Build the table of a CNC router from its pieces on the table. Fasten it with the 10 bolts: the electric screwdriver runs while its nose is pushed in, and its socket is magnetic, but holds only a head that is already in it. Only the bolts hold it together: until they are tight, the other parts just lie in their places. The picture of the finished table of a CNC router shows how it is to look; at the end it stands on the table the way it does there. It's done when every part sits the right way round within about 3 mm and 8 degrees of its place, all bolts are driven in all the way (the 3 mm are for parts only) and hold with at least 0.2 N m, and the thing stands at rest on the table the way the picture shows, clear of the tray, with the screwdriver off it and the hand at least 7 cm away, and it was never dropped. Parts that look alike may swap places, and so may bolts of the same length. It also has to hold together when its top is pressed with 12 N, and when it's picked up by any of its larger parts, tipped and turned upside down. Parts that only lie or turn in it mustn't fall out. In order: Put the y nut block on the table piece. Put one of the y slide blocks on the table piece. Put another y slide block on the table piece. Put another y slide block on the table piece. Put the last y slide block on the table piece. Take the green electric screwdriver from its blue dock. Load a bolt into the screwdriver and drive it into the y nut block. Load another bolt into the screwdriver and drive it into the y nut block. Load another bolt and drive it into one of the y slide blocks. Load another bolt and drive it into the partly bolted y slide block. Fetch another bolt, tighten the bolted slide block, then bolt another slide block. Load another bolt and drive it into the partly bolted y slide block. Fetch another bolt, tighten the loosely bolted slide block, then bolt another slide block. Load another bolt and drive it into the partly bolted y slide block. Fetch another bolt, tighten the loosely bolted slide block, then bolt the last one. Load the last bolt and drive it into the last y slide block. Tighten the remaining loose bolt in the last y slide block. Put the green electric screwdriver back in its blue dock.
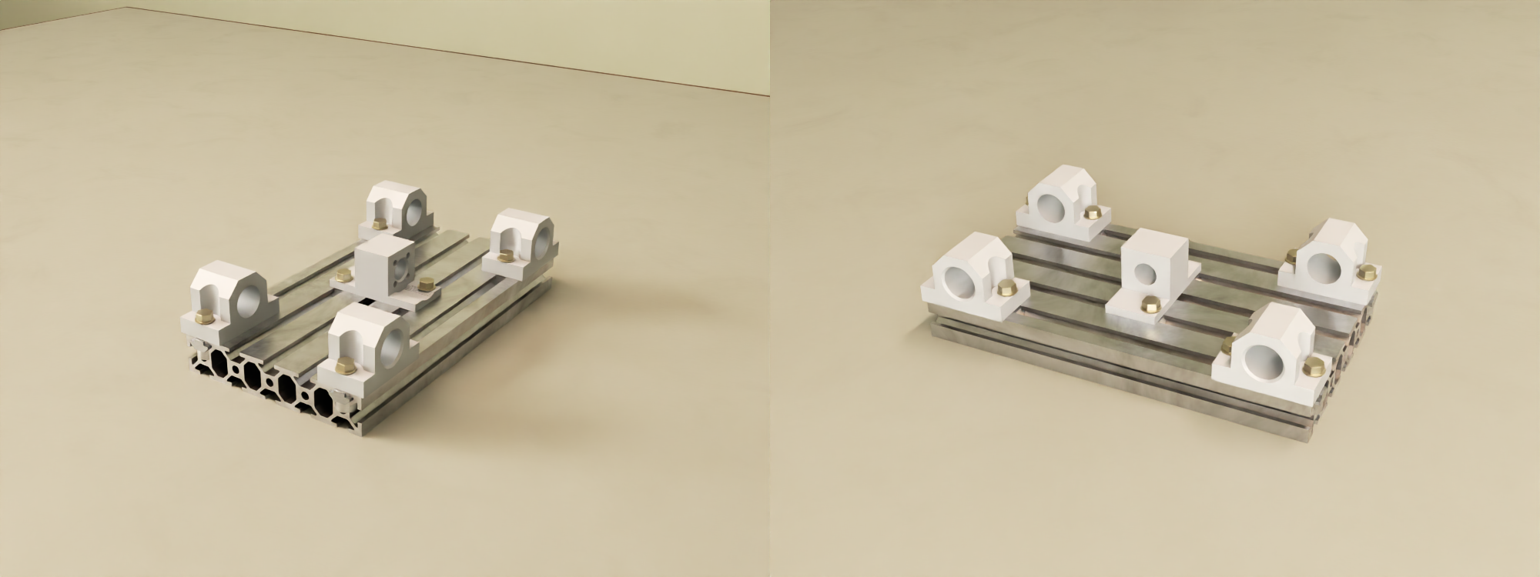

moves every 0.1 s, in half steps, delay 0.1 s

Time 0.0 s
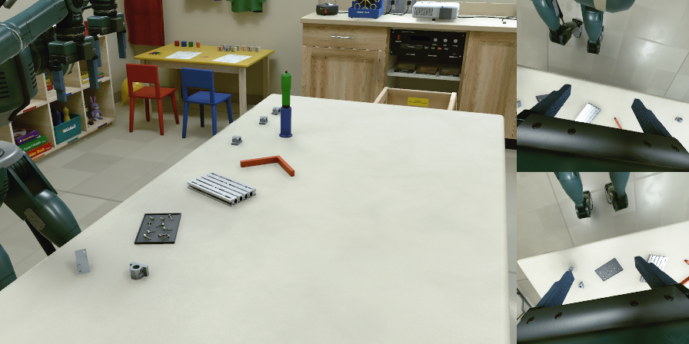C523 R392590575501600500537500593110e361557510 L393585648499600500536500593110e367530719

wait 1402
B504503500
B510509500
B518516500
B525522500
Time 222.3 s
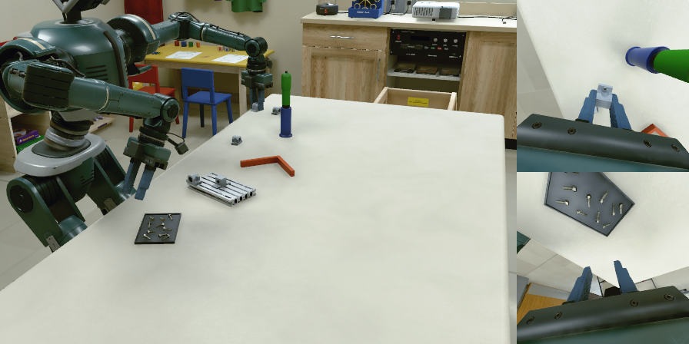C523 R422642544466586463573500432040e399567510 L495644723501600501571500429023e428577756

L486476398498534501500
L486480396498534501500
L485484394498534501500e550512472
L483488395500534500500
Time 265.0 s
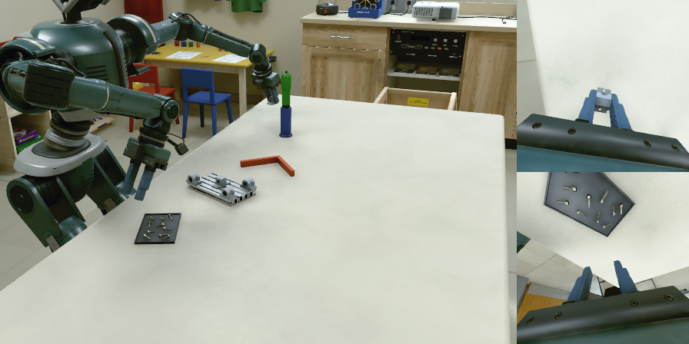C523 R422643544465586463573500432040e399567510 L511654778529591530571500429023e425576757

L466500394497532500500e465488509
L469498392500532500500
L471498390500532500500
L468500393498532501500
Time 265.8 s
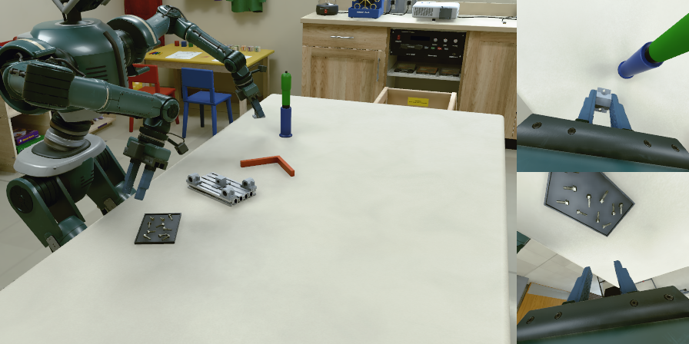C523 R422642544465586463573500432040e399567510 L498653732540591513530500405023e417571758

L469498392500532500500
L466500394500530500500
L466498394498530501500
L466500394498532501500
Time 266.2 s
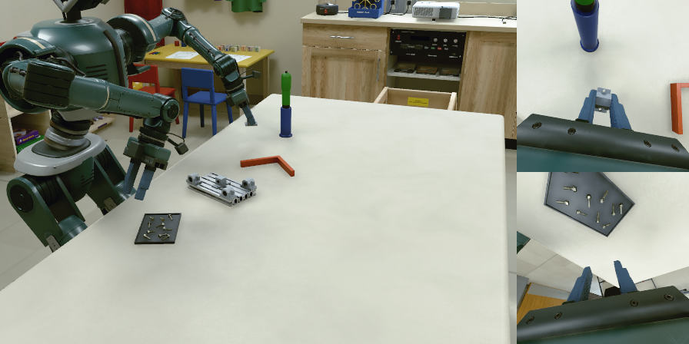C523 R422642544466586463573500432040e399566510 L491653709542591503507500400023e421573758

L468500393500532500500
L466498391500532500500
L466498391500532500500
L466496394499530498500
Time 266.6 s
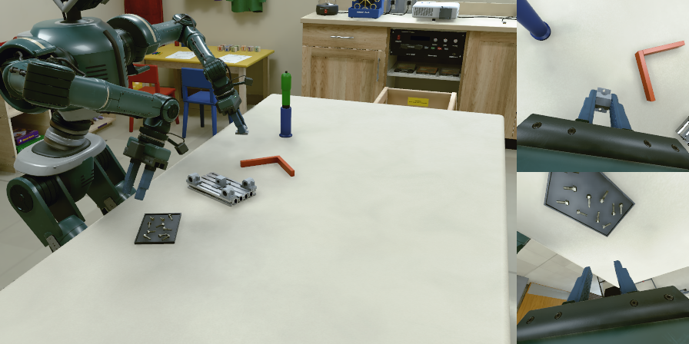C523 R422642544466586463573500432040e399566510 L485653689541591495487500401023e432579754

L466496394497530500500e571534457
L466496394498532501500
L469496394500532500500
L466498394500532500500
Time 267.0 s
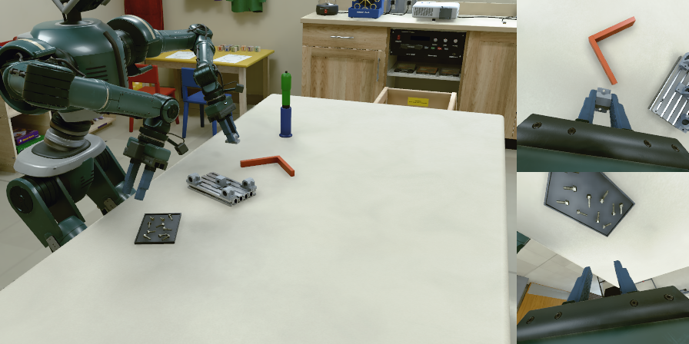C523 R422642544465586463573500432040e399567510 L477652663539591483461500408023e447587745

L466500394500532500500
L466502394500530500500
L467508401500528500500
L474528427500522500500e527538434
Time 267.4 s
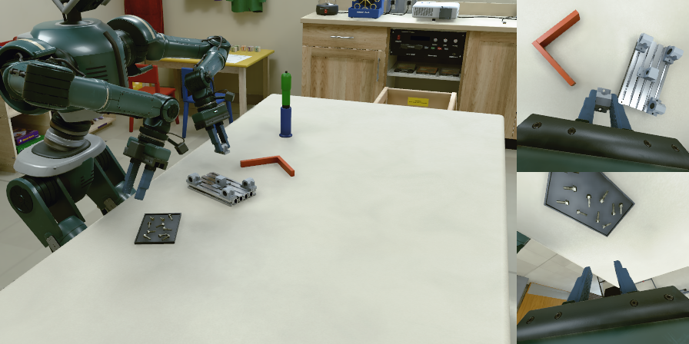C523 R422642544466586463573500432040e399567510 L470652640534591475441500420023e463594727

L483548456500514500500
L490548479497506500500
L498536494
L500518500
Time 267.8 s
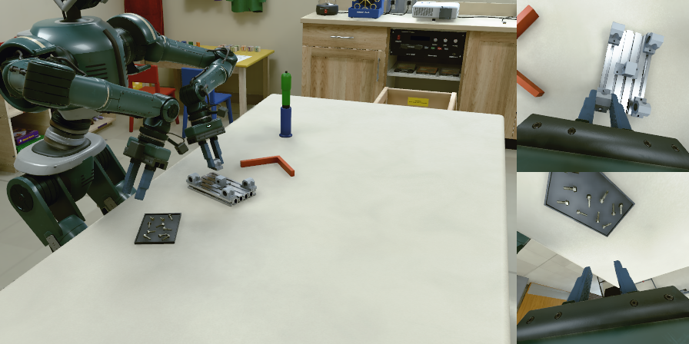C523 R422642544466586463573500432040e399566510 L466660629531591472432500427023e467602717

hold
L498502501
hold
hold
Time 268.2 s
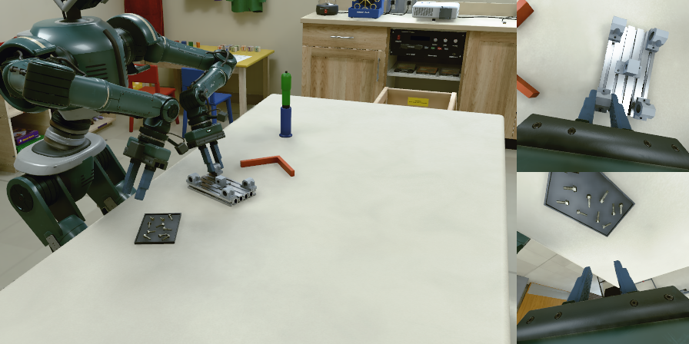C523 R422642544466586463573500432040e399566510 L466662629531591471432500427023e466603717

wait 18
L500502500
L498506501
L498508501
L500508500
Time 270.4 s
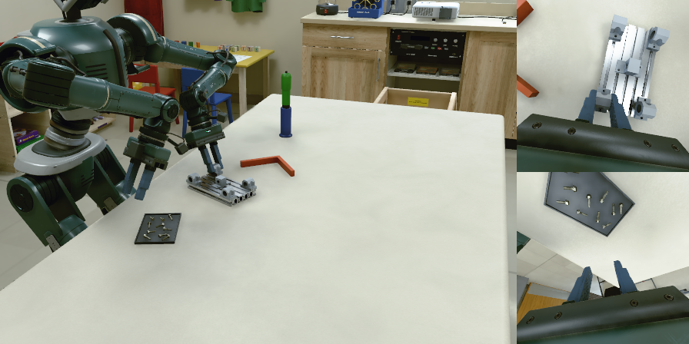C523 R422642544466586463573500432040e399566510 L466663629531591471432500427023e466603717

hold
L500502500
hold
hold
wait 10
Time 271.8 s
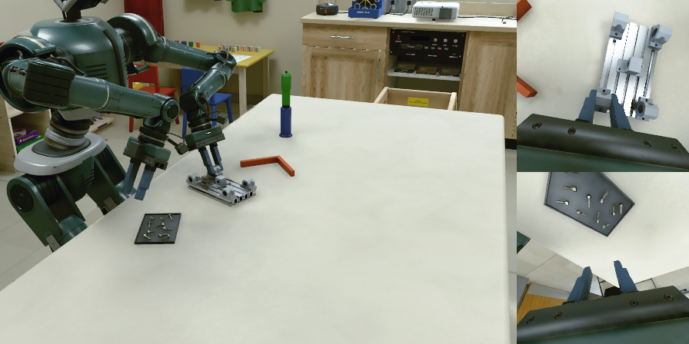C523 R422642544466586463573500432040e399566510 L466664629531591471432500427023e466604717

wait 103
R500500500500500500472 L500500500500500500515
R503500500501494502500
R506502500504486502500 L498498501
R508504501507476502500 L494484505
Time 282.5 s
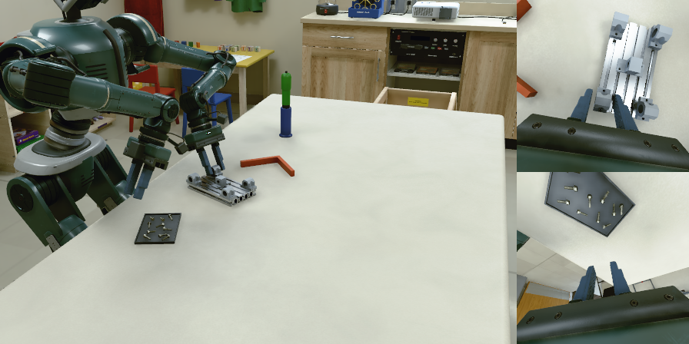C523 R423642544466586463575501434023e399566510 L466664629531591471432500427038e466604717

R511506501508468503500 L488464511
R513508502510464505500 L486446517
R514508504511462504500 L486438523503500500524
R512506505511462504500 L503440537507492499500
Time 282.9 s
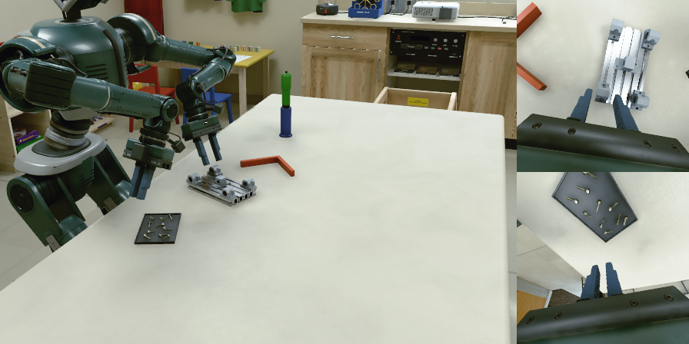C523 R425644544473588461589507454012e399567510 L463655632531591471432500427039e466600719

R513506502510464502500 L526444549509482498500
R513506502510464502500 L547452560511474498500
R511508504511464504500 L559460565516468497500
R511508504510462505500 L563462567517466498500
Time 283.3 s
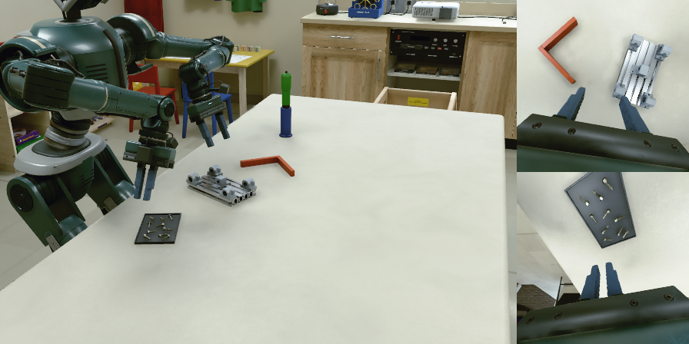C523 R428645544482590462597512481012e399567510 L470643643535592483443506418062e465593725

R511508504510462505500 L562462568517466498500
R514506504511464504500 L558464569514466498500
R514506504511464504500e493494498 L553464570511464498500
R513506502510464502500 L550464570510464499500
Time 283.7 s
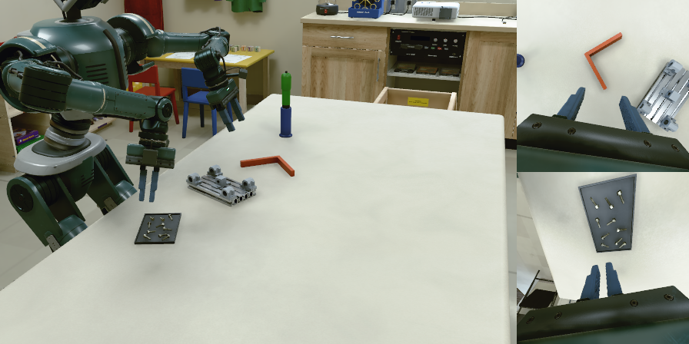C523 R431647545489593465598516510012e398568509 L482635658538592502466517408062e462587731

R511506504508464503500 L546464568510464502500
R512506505510464505500 L543464568505464503500e483476520
R512506505511462504500 L541466568503464503500
R512506505511462504500 L536466569501464504500
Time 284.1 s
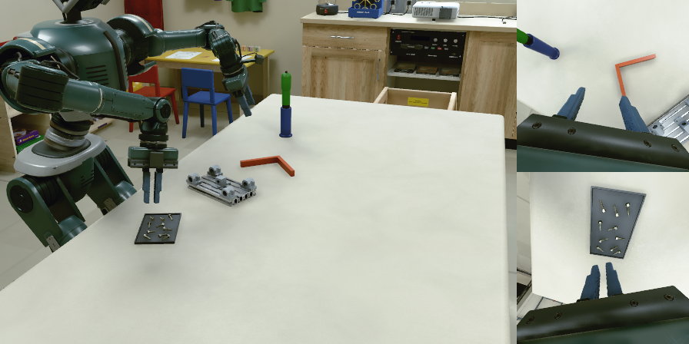C523 R435649546495595469591517537012e396567508 L492628673534593517492521403062e458582736

R511506506511464504500 L531466566500464506500
R511508506511464504500 L530466564497464505500
R512508505508464503500 L525468563495464507500
R511506506508464503500 L520468562492466507500
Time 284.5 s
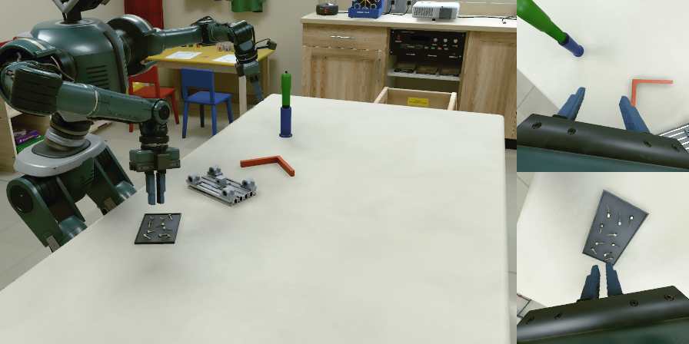C523 R437650547500597476577515562012e394568507 L498620687524594523517519403062e453580741

R511506506511462504500e495498497 L517466562491468508500
R510506505511462504500 L513466560487468509500
R510508505511464504500 L510468557484468509500
R510508505510464505500 L510472555482470510500
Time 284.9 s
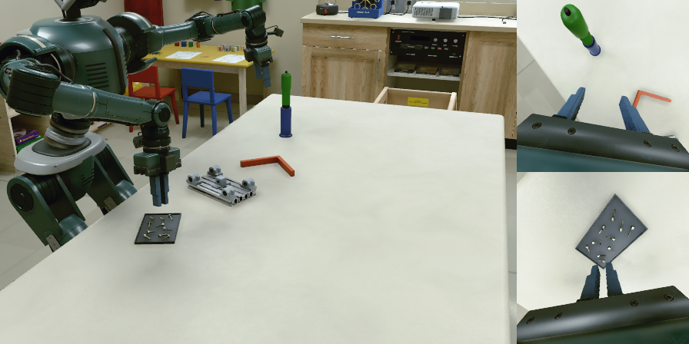C523 R440652549503599484556512582012e393568506 L502613700512597519540513409062e448577745

R511506506510464505500 L511472552481472509500
R511506506510462502500 L520476557481474509500
R510506505510462502500 L531482563481476509500
R510506505510464505500 L544492563486482505500
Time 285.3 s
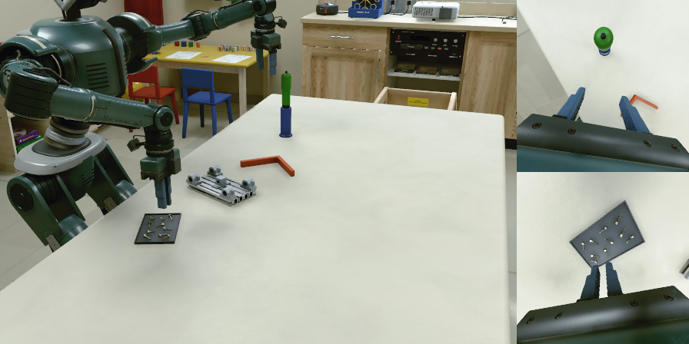C523 R443653550503600492530507595012e392570506 L505607712503600506557503418062e444576748

R510512505510464505500 L551500559491490502500
R507532505508470503500 L555506551497496503500
R504552505507480502500 L552510542
R503552503503490500500 L543510531502500499500
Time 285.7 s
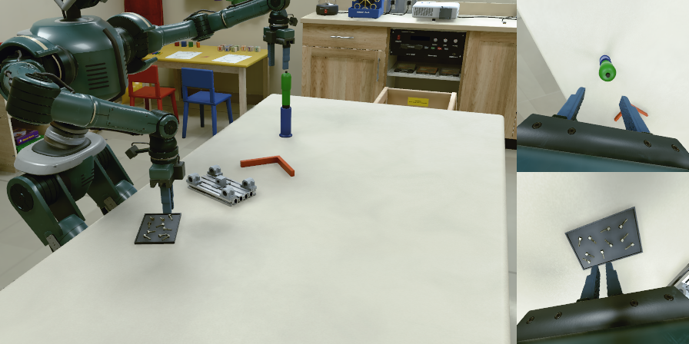C523 R444658552501600499507501600012e392572506 L516607725500600500563500422062e447576746

R503538500500496500500 L530508522
R500520500 L516504512
hold
hold
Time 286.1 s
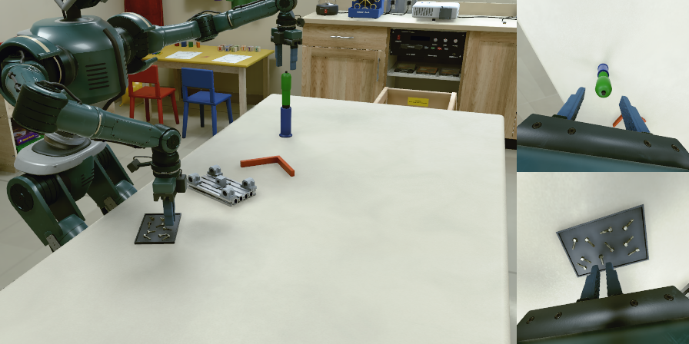C523 R445666552501600500504500600012e394577507 L521609729500600500563500422062e451576743

hold
hold
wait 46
R500502500 L500506500
R500510500e504498502 L502522499
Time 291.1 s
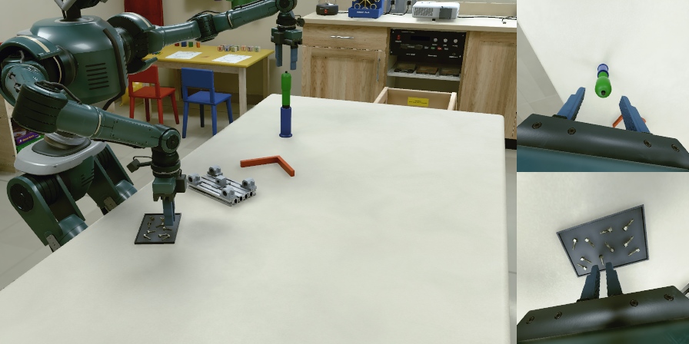C523 R445665552501600500504500600012e394577507 L521609729501600500563500422062e451576743

R500518500500502500500 L502540499
R500518500500504500500 L500554500
R500516500 L500560500
R500514500 L500562500
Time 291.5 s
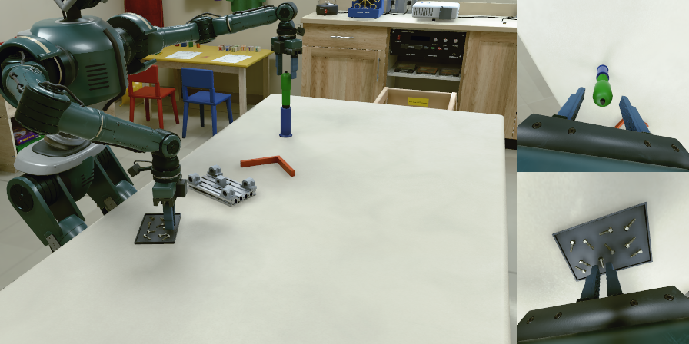C523 R445669552501600500506500600012e395577507 L521618729500600500563500422062e450578744

R500512500 L500558500
L498544501
L500528500
L500512500
